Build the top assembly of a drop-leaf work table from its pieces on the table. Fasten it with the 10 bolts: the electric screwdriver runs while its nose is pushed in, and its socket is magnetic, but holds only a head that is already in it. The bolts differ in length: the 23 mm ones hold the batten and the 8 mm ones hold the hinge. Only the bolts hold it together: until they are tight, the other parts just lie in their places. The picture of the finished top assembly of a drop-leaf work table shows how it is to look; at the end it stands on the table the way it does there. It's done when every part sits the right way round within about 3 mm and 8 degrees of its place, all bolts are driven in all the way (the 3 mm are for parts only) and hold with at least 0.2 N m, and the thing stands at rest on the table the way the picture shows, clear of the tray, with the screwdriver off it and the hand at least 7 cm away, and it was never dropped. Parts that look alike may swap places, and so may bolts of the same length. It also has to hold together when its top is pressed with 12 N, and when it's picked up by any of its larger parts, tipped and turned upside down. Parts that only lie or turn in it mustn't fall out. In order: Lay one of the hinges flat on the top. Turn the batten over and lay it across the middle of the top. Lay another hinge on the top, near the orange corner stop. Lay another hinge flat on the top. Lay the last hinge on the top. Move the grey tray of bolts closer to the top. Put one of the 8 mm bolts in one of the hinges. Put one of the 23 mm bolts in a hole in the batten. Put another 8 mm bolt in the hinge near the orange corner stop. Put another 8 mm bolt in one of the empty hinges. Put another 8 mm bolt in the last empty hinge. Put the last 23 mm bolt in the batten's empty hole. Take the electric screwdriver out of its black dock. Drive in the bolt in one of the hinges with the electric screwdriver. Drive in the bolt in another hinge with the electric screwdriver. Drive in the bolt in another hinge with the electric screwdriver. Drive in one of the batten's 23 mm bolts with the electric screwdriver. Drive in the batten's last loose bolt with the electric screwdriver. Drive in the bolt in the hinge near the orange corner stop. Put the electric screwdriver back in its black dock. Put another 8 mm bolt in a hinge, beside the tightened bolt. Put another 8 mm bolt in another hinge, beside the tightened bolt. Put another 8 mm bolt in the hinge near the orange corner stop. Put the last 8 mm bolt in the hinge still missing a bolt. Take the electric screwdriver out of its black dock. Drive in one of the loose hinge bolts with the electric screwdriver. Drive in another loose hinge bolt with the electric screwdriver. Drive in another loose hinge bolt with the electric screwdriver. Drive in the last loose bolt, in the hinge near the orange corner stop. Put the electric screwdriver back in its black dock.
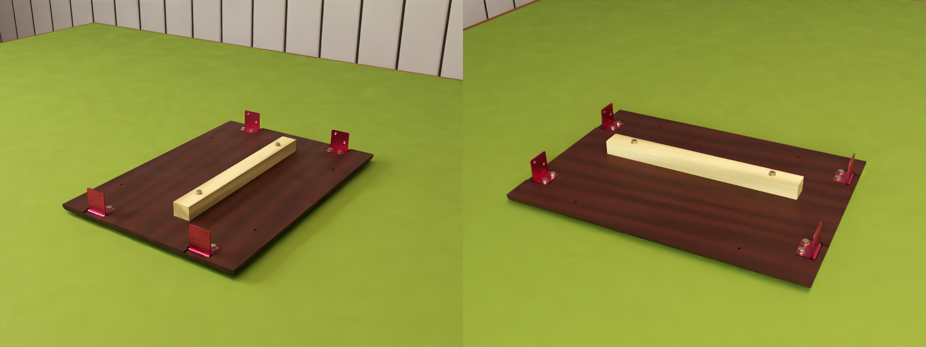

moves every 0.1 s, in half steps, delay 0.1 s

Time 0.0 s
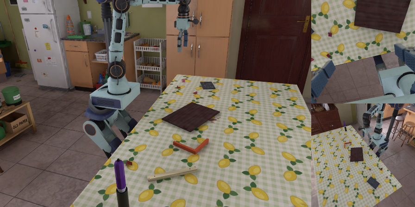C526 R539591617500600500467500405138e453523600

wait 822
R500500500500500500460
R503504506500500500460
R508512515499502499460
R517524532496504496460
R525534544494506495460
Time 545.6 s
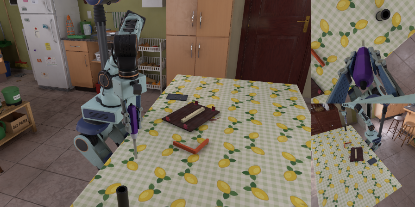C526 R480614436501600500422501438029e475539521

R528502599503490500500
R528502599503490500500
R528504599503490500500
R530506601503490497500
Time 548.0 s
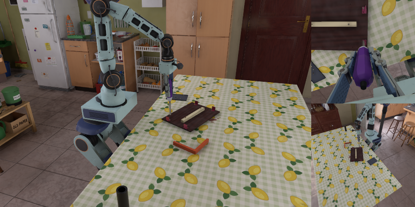C526 R517637559505600504453506412029e436523554

R500512500
R500502497500500500500
hold
hold
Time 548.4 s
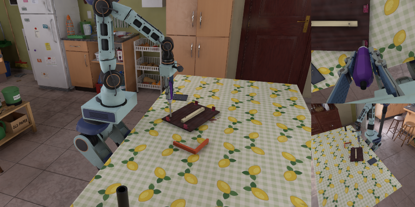C526 R517640559505600505453506412029e439523555

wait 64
R497500503499500499500
R495506506496500499500
R492510509494500497500
R489510509496500499500
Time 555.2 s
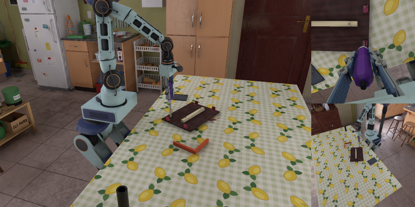C526 R516640560505600503453505412029e439523555

R489510509496500499500
R492510509494502497500
R493508507
R496502504497500500500
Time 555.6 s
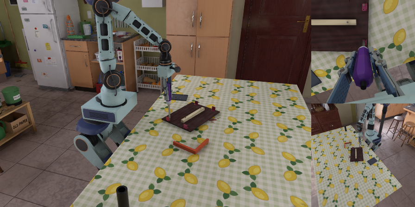C526 R515643561507600499453503412029e438523555

hold
hold
hold
hold
hold
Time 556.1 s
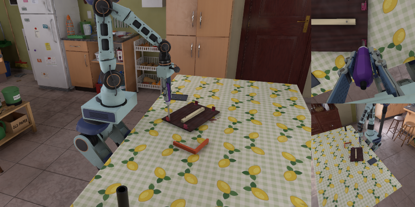C526 R514644562507600497452501412029e438522555

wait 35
R501500501
R503504500
R503506500
hold
R500502500
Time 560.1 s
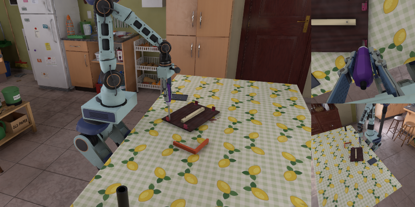C526 R514645562507600497452501412029e439522556

R500504500
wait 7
R500504500
R500508500
R500510500
R501510499
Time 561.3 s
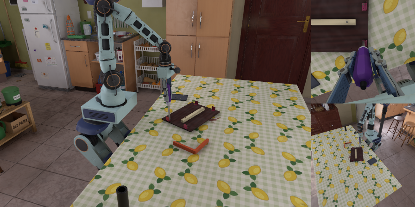C526 R515645562507600497452501412029e440522556

R501510499
hold
hold
hold
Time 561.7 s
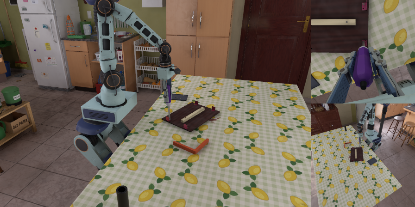C526 R515646562507600498452501412029e441523556

R500508500
hold
hold
R501506499
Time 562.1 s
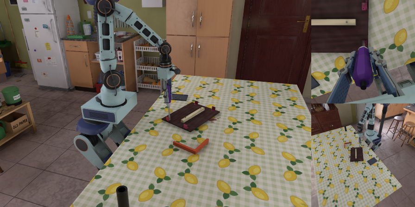C526 R515646562507600497452501412029e441523556

R501508499
hold
hold
hold
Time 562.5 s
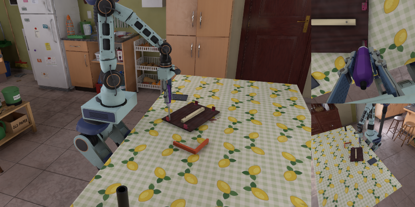C526 R515646562506600498452501412029e441523557

R500508500
hold
hold
R501508499
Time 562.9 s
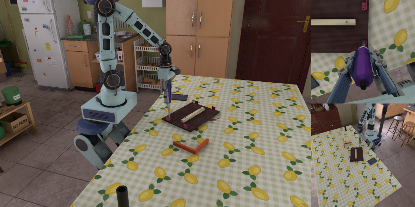C526 R515647562506600497452501412029e441523557

hold
hold
hold
hold
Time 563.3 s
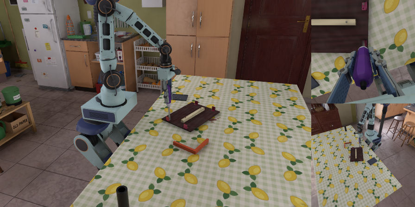C526 R515647562506600498452501412029e442523557

hold
hold
R500508500
hold
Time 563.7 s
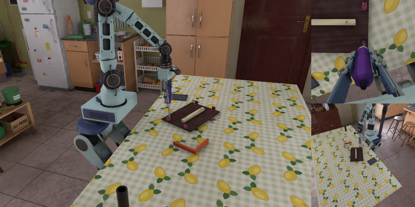C526 R515647562506600498452501412029e442523557

hold
hold
hold
hold
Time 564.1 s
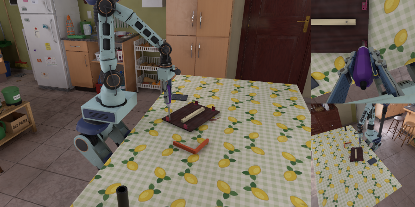C526 R515647562506600497453501412029e442523557

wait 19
R500504500
R500498500
R506496505496500502500
R513498512492500506500
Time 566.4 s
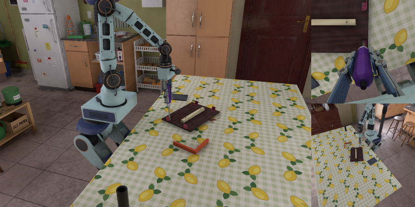C526 R515646562506600497452501412029e441523557

R522500520485500513500
R527502527479500516500
R530502533478500518500
R530504533478500518500
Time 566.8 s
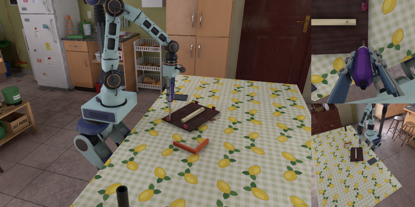C526 R519646566495599486453486413029e453524563

R528506528479498516500
R527508527481498515500
R521502522485500511500
R513496515492500506500
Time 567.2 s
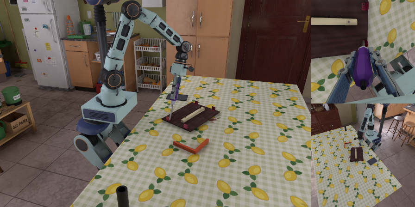C526 R524648572481594471457466417029e471531575

R507492507496498502500
hold
hold
hold
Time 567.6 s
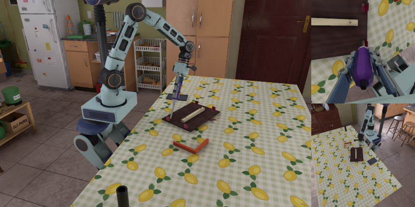C526 R527647574477591465459459419029e474533578

hold
Re491502522
hold
hold
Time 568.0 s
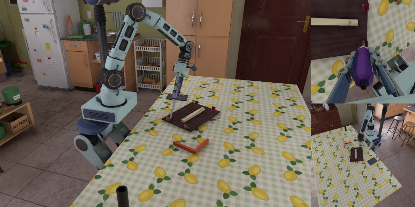C526 R527647574477591466459459419029e473533580

hold
hold
hold
hold
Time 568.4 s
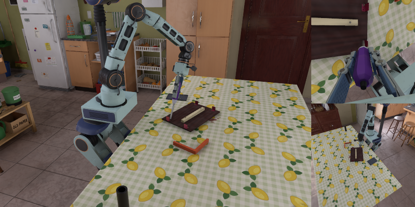C526 R527647574477591465459459419029e473533581

hold
hold
hold
hold
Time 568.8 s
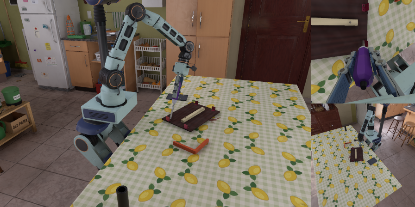C526 R527647574477591465459459419029e473533581

hold
hold
hold
hold
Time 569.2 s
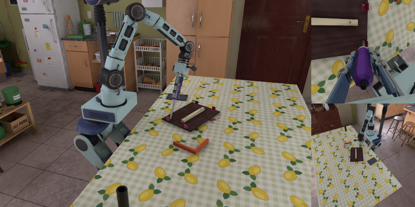C526 R527647574477591465459459419029e473533581

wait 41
R499490501
R500480503
R512468514501500499500
R525460529506500497500
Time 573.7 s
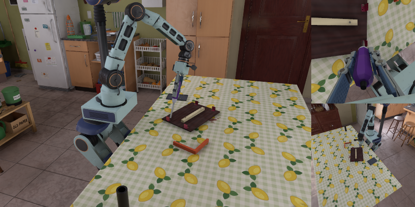C526 R527645575477591465459459419029e472532580

R543460548508502494500
R556468560512502492500
R564474569517500491500
R567480569516500488500
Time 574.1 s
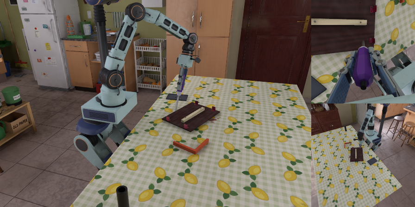C526 R536637584480594471457466417029e474533581

R568484571518502486500
R567490572521502486500
R570496572519500488500
R565504568515500489500
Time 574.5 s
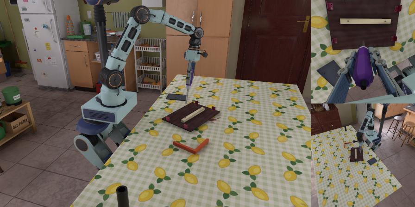C526 R551634600489598485453481414029e480537584

R556516560512500490500
R540524545510500493500
R521524525
R507520507
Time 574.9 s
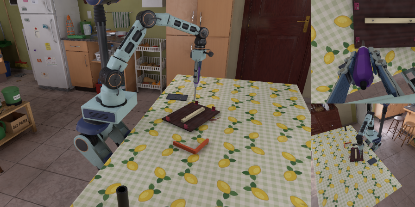C526 R563637612495600493453492412029e487543587

R500510500
hold
hold
hold
hold
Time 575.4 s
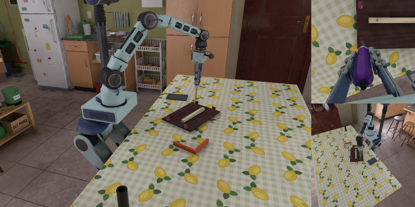C526 R564640613495600494453493412029e488544588

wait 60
R497500500
R492506500503500494500
R486512501507500490500
R480512498508500488500
R480512498508500488500
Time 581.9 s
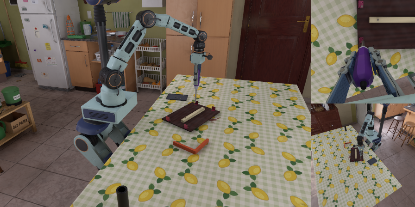C526 R562642613499600496452496412029e485542587

R487506499505500491500
hold
hold
hold
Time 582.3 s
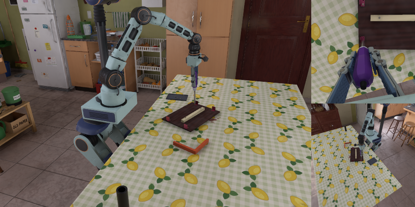C526 R559644613506600500452503412029e480538584

R500498500
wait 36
R500500500
R499502499
R499504499
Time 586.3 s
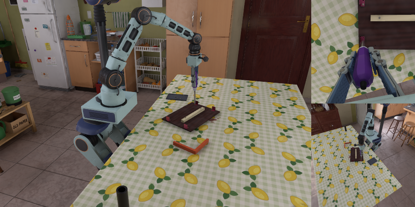C526 R559644613505600500452503412029e481538584

R501502499
R501502499
R500502500
hold
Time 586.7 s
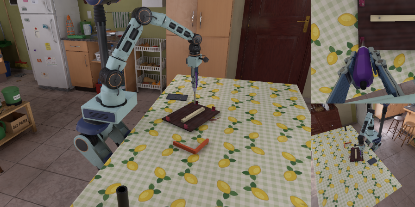C526 R560645613505600500452503412029e481538584

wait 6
R500500500
R500506500
R500512500
R503516500
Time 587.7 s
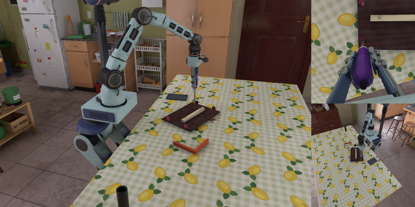C526 R559645613505600500452503412029e481538585

hold
hold
R500510500
R500512500
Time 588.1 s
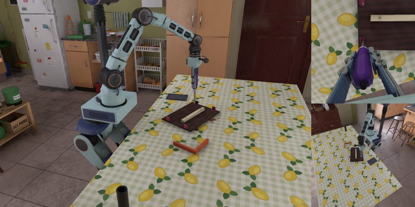C526 R560646613505600500452502412029e482539585

hold
hold
hold
R500512500
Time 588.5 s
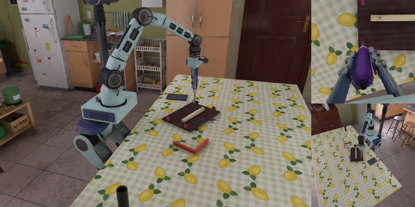C526 R560646613505600500452503412029e482539585

hold
hold
hold
R501512499
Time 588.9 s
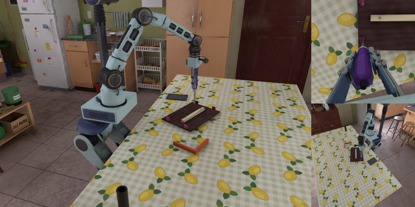C526 R560647613505600500452503412029e482539585

hold
R500512500
R500512500
hold
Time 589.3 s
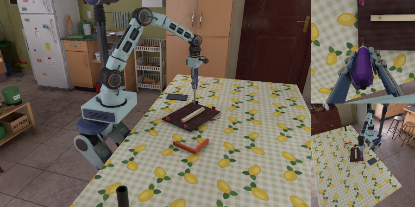C526 R560647613505600500452503412029e482539585

hold
hold
R500512500
hold
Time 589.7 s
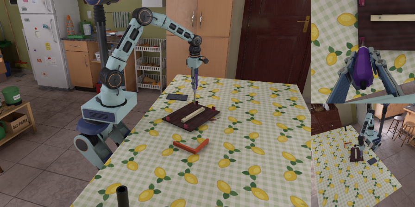C526 R560647613505600500452503412029e482539585

hold
hold
hold
hold
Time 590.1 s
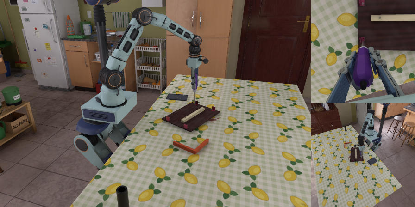C526 R560647613505600500453503412029e482539585

R500512500
hold
hold
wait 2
Re516500474
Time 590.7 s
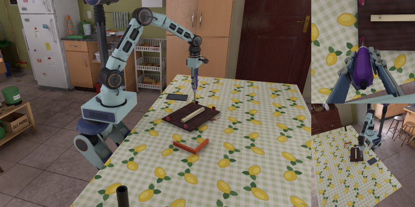C526 R560647613505600500452503412029e482539585

hold
hold
hold
hold
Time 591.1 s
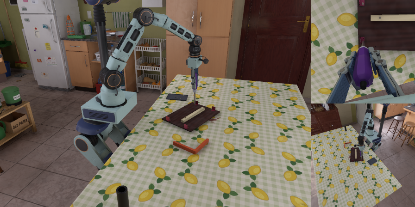C526 R560647613505600500452503412029e484539581

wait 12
R500510500
R500504500
R499500499500500497500
R490500496501500493500
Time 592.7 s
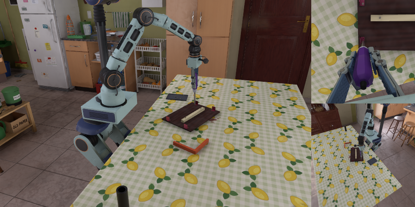C526 R560647613505600500452502412029e483539581

R481504494505500486500
R474506490506500481500
R471506490506500478500
R468508490507500477500
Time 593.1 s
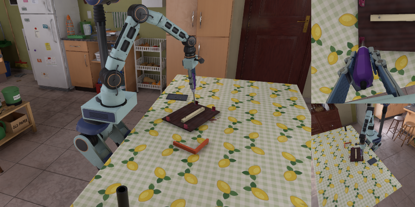C526 R557646612513599503453509412029e475533578

R468508490506500478500
R473508491505500480500
R476508491505500483500
R484500494504500490500
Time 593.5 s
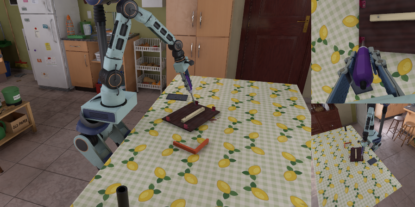C526 R550648610532594508456523413029e463528574

R490494496
R496494499500500500500
hold
hold
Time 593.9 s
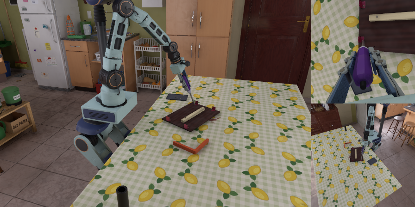C526 R547648609539592510457528414029e459526572

hold
hold
hold
hold
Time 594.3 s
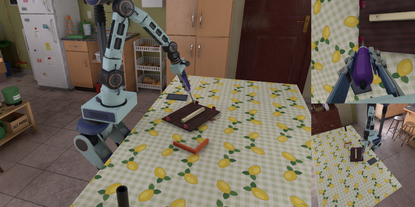C526 R546648609539591510458528414029e459526572

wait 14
R500490500
R501480499
R513466495499500504500
R528456487496500510500
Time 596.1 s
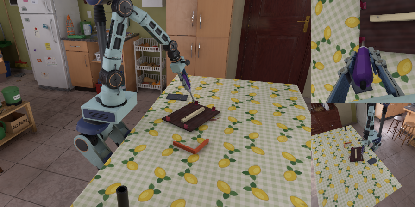C526 R547645608539592510458527414029e458526571

R550456478494500516500
R568464470491502519500
R579474470491502522500
R582480469490500523500
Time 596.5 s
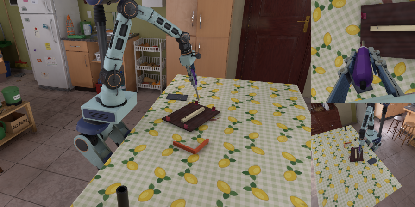C526 R559636603526596505454517413029e465528572

R581484468490500523500
R581488468490500523500
R581494468491500522500
R575502468494500519500
